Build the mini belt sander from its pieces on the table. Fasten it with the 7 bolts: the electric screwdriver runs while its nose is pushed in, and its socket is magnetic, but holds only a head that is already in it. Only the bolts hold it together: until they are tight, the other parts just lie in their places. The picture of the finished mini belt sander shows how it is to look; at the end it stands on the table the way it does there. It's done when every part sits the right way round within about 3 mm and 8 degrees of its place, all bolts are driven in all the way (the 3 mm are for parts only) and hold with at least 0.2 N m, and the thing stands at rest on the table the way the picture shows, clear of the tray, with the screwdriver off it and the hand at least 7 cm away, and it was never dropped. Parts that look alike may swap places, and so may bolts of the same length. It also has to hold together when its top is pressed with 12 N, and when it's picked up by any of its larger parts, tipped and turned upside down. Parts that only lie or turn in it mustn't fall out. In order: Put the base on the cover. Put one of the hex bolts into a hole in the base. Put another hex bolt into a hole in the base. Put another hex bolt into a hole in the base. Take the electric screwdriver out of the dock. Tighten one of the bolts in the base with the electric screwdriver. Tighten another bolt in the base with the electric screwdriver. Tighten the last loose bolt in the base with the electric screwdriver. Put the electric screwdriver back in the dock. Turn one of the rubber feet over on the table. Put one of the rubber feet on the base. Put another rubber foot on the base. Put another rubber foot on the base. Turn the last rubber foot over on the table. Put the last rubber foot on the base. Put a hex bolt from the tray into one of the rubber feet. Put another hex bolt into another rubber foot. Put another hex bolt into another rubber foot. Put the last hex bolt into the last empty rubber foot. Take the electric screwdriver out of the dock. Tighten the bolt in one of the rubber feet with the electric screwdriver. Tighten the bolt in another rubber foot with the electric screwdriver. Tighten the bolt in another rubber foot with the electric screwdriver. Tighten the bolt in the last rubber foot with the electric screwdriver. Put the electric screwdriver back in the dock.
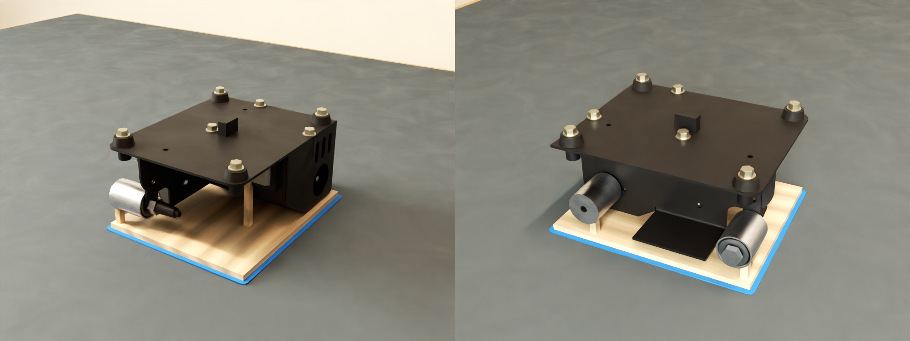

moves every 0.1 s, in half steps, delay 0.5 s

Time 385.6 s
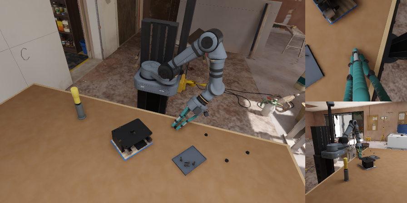C539 R552672410445582486438472573022e575557434

R494500499509500468500
R496502495507500472500
R495502497508502475500e428496481
R494504499509500473500
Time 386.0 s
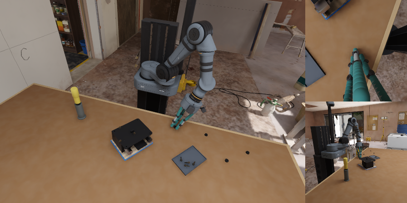C539 R551672410467594491432483572022e561550435

R491506499511500469500e421502477
R494506499508500475500
R495508497505500484500
R495508497e476506486
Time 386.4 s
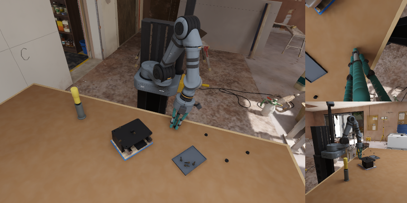C539 R550672409488599496430495571022e546546434

R495508497
R492510498
R494508499501500503500
R496506500500500504500
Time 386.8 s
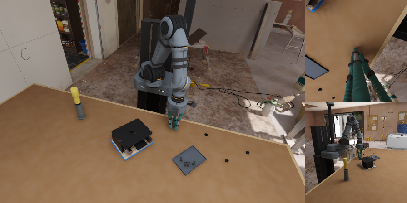C539 R548672409507600501430504571022e530546431

R495506501500500507500e505504496
R493506500500500507500
R491508499499500506500
R491508499499500506500
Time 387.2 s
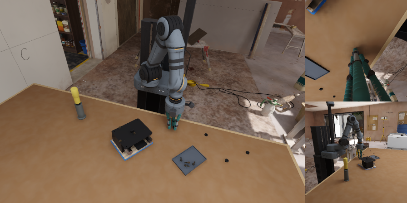C539 R547673408508600501430505571022e527546429

R493506500
R493506500500502507500e504506498
R493504500
R493504500499500506500
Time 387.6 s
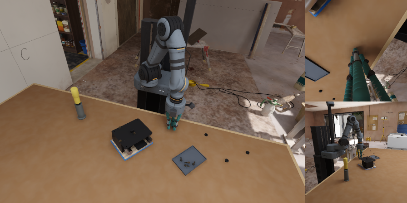C539 R546673408505600501429503571023e527547429

R494504499499500506500
R496502500
R496502500501500503508
Re494504499
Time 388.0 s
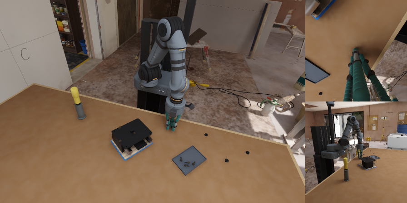C539 R545674408501600500430501571022e527547429

hold
hold
hold
R503500499499500497500
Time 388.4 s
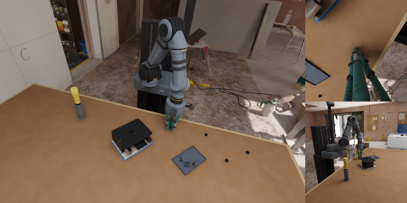C539 R544674407499600499430500571022e528547429

R506496501500500496500
hold
hold
hold
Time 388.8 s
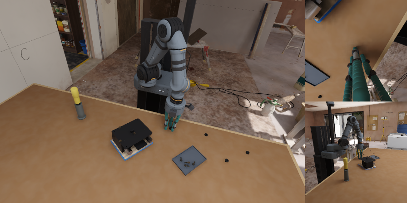C539 R543674407498600500430499571030e527548429

hold
hold
hold
hold
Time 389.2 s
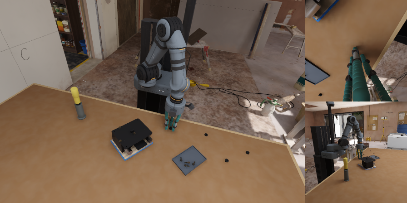C539 R544674408500600500430500571030e527548429

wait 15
R503500499
R506500501500500500483
hold
hold
hold
hold
hold
hold
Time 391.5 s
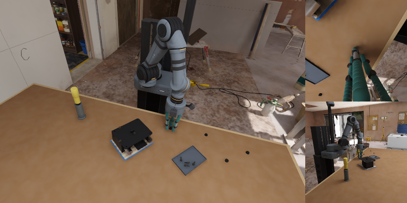C539 R545674408500600500430500571027e527548429

hold
hold
hold
hold
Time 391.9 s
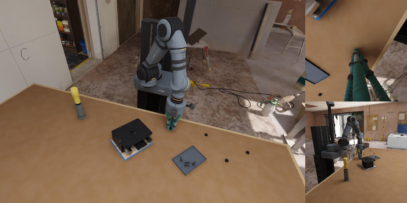C539 R545674408500600500430500571016e527548429

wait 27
R500494500e488502505
R500484500
R497464501
R497444501
R482432499500496500500
R456428495502490501500
R433434491502486501500
R416448490502484501500
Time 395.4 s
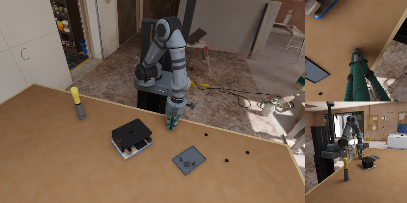C539 R545672408500600500430500571016e525547430

R408462488500482500500
R405470488502480501500
R400478488502478501500
R400484485502480501500
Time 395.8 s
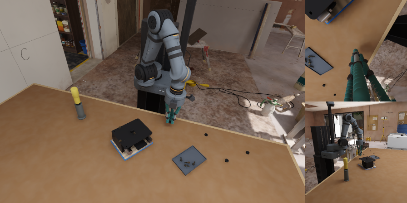C539 R539656407500600499426500568016e511542443

R407494489499482502500
R417502491499484502500
R440514495501488503500
R464526495501492503500
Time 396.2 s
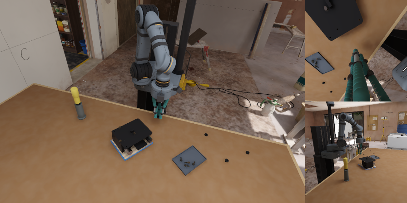C539 R519648405500600500418500557016e498541450

R483528497
R496522500
R499512502
hold
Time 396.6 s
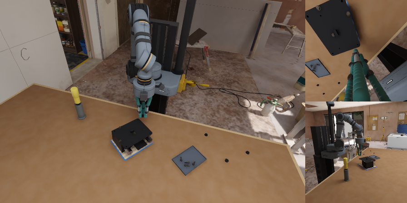C539 R502647403501600500411501546016e492541452

hold
hold
hold
hold
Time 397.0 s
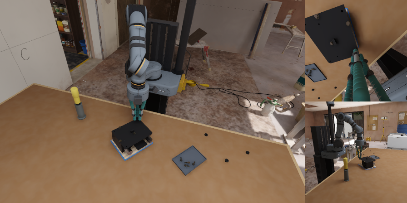C539 R497652403500600500410500543016e491542448

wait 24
R500502500
R502506501
R502506501
R503504499
hold
R500502500
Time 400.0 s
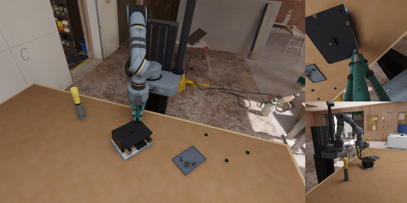C539 R497653403499600500410499543016e491542448

hold
hold
hold
hold
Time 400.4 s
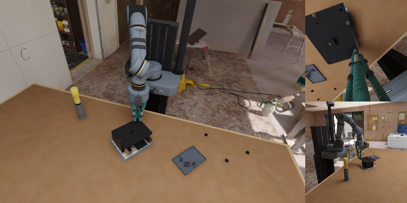C539 R497654403499600500410499543016e491542447

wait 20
R500500500500498500508
hold
hold
hold
hold
hold
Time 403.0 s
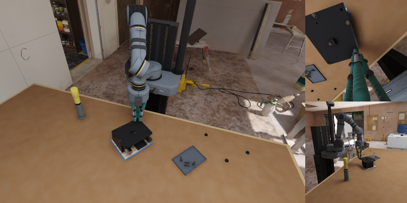C539 R497654403500600500410500543016e491542447

hold
hold
hold
hold
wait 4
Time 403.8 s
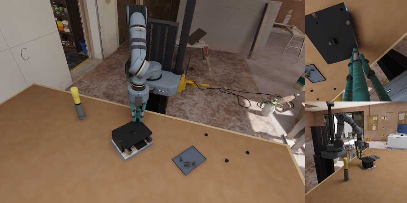C539 R497654403500600500409500543024e491542447

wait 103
R499496502
R499486502
R512474500500504500504
R533464499500508500500
R561464499500512500500
R584474496500516500500
R597486497500518500500
R602496497500520500500
R603502498501522498500
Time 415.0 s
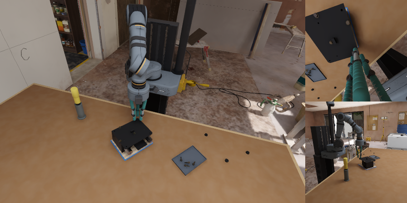C539 R499650403500600500410500544027e492541450

R603504498501522498500
R603504498501520498500
R602506500499520497500
R599506500498520499500
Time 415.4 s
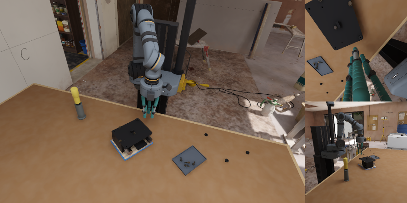C539 R514645402499600499415500553028e498541450

R599506498498520499500
R602510497499520497500
R603516498499520497500e567518472
R603518498498520499500
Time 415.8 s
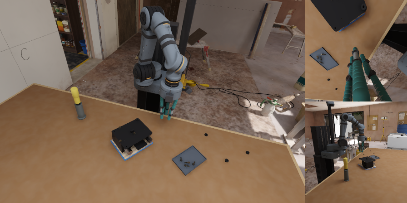C539 R536646402499600500425499566028e510541444

R603520498498520499500
R602528497499520497500
R599538493499520497500
R586548492499516497500
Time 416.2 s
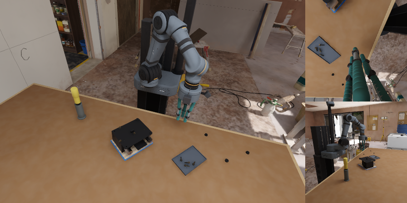C539 R558647401500600500436500577028e524543438

R568558496499512497500
R541560496498508499500
R518556497
R505542496499502497500
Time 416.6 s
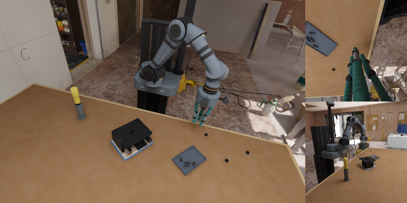C539 R580652400499600500448500586028e541548432

R499526497
R498514499
hold
hold
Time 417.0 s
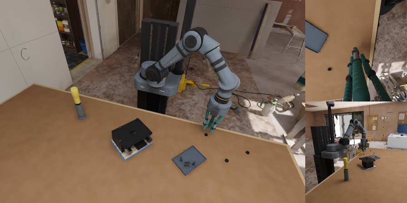C539 R596666399499600500458499591028e558558426

hold
hold
hold
hold
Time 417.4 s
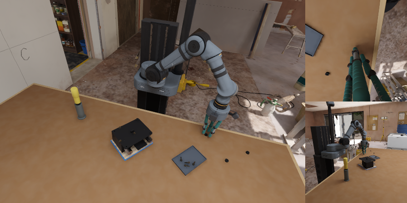C539 R596671399500600500458500591028e559559425

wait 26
R500502500
R497508501
R497510501
R499510502
R502508501
R500506500
R500504500
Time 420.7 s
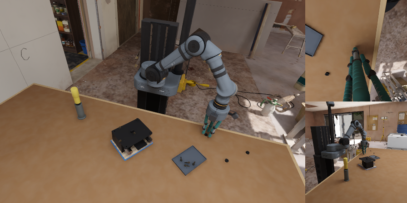C539 R596671399500600500458500591028e559559425

hold
hold
R500500500500500500486
hold
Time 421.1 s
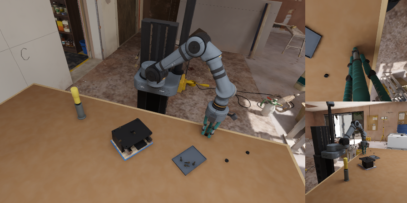C539 R596673399500600500458500591028e560560425

hold
hold
hold
hold
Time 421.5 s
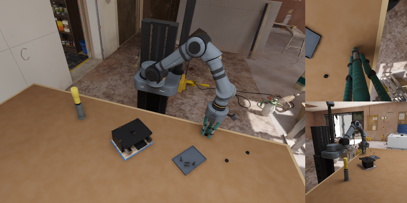C539 R596674399500600500458500591028e560560424

hold
hold
hold
hold
hold
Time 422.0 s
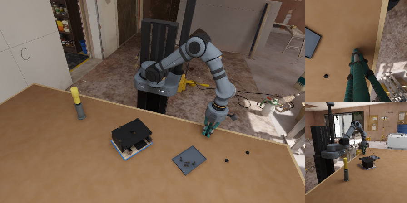C539 R596674399500600500458500591016e560560424

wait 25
R500496500
R501486498
R499472497
R496452500
R483436497500502500500
R459432490499506502500
R436438483501508503500
R420450483502510501500
R409462481502512501500
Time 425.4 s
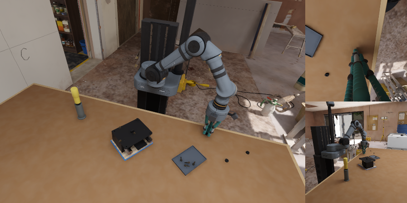C539 R595670399500600500458500591016e559559425

R404468478502512501500
R402474477502512501500
R400478476502512501500
R399482475499512502500
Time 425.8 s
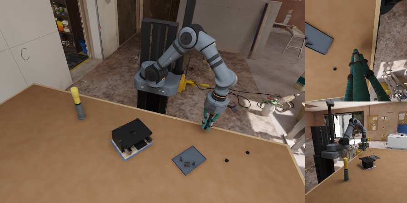C539 R586655397500600500462500592016e545550430

R400486476499512502500
R400490476501512503500
R399492475502512501500
R400494476502512501500
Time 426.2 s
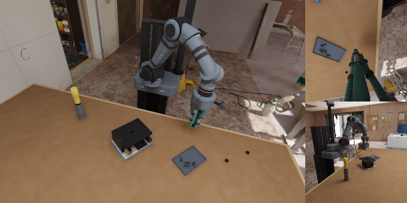C539 R568649393501600500469500595016e533547431

R402498477499512502500
R408502479499512502500
R417508484499510502500
R434518487501508503500
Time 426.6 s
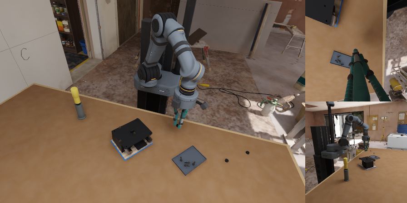C539 R546646388500600500478500598016e520545433

R457528491502506501500
R478532494500504500500
R491524499
R497514501
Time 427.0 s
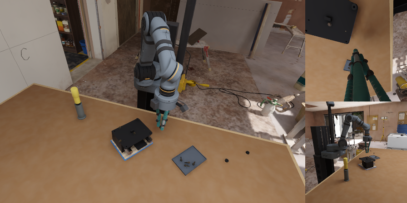C539 R525646383500600500487500599016e509544433

hold
hold
hold
hold
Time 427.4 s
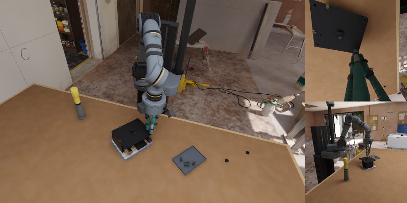C539 R514651381500600501491499600016e505546430

hold
hold
hold
hold
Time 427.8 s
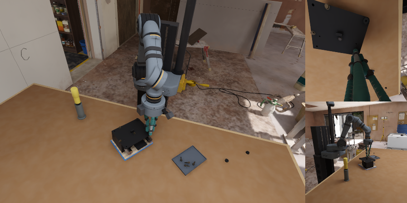C539 R514653381500600500491500600016e505546429

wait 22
R500502500
R500506500
R500508500
R500506500
R500504500
hold
hold
hold
hold
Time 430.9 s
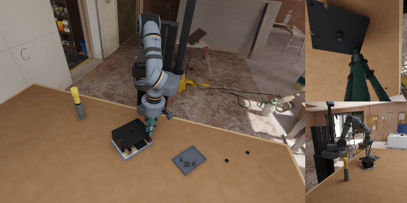C539 R514654381500600500491500600016e505546428

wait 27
R500502500500500500508
hold
hold
hold
hold
hold
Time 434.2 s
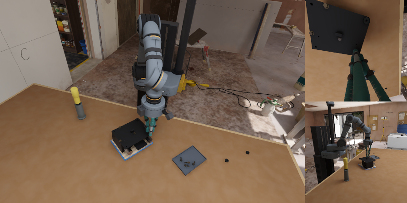C539 R514654381500600500491500600016e505546428

hold
hold
hold
hold
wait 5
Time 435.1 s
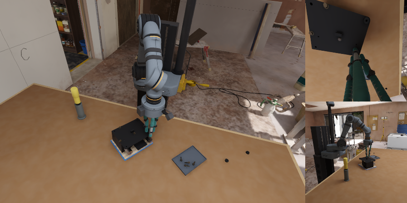C539 R514654381500600500491500600024e505546428

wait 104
R500496500
R498484499
R498472499
R500472500
R500478500
R500488500
hold
hold
hold
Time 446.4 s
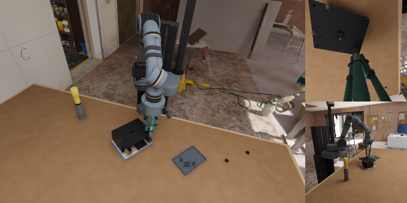C539 R514650381500600500491500600024e504545431

hold
hold
hold
B500508500
B500523500
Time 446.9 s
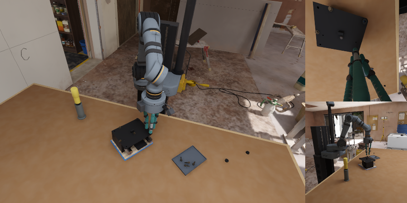C539 R514648381500600500491500600024e504545431

B500539500
B500548500
B500547500
B500538500
B501523500
hold
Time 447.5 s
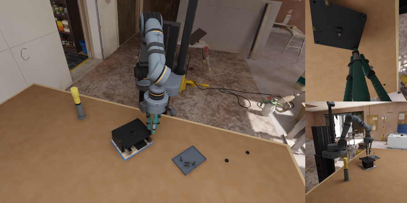C539 R522648379500600500491500600024e512545429

hold
hold
hold
hold
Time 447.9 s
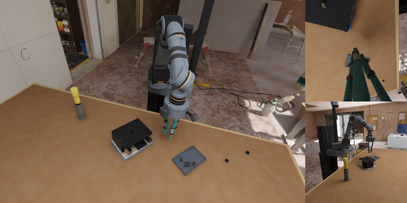C539 R539648374499600500491500600024e529545424

hold
hold
hold
hold
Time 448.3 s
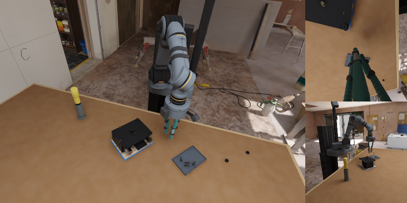C539 R537648375500600500492500600024e528545425

hold
hold
hold
hold
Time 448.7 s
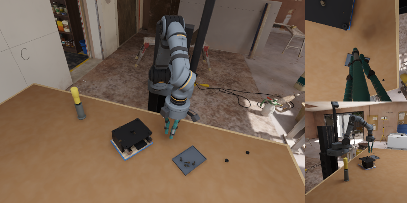C539 R538648375500600500491500600024e528545425

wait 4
R500496500
R501488498
R508476498500498500504
R526464499500496500500
R549462499500490500500
R579472500500486500500
R599486498500482500500
R606496497500480500500
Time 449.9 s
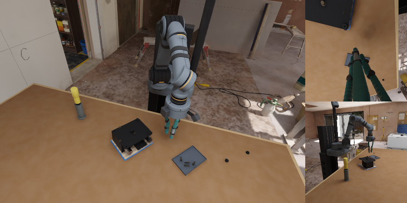C539 R538646374500600500491500600024e528544426

R603502498500480500500
R602504500500482500500
R602506500500482500500
R602508497500480500500
